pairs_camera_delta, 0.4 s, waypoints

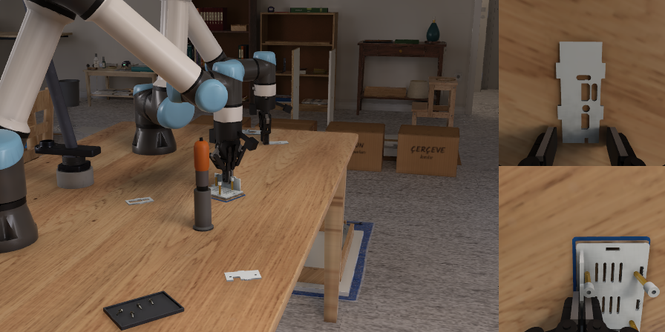R -58 22 1699, -1 96 28, -65 21 -73, 2. L 55 -104 2246, 1 96 27, 13 27 -95, 46. Camera 524, 0 -96 -27

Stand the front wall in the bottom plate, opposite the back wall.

R: position x=+0 y=+3 z=+1 rotation rx=+0.0 ry=+0.0 rz=+0.1 grip=-2 | L: position x=+0 y=+2 z=+1 rotation rx=+0.0 ry=+0.2 rz=+0.0
